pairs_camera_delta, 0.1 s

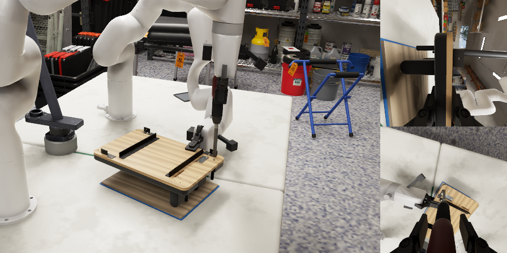R 79 -90 1027, -8 93 36, -3 36 -93, 56. L 8 71 1141, -39 39 -84, 4 -90 -44, 23. Camera 610, 5 -91 -40

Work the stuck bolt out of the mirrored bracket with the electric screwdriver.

R: position x=+0 y=+0 z=+0 | L: position x=+0 y=+0 z=-2 rotation rx=+0.7 ry=+0.1 rz=-0.3 grip=-23
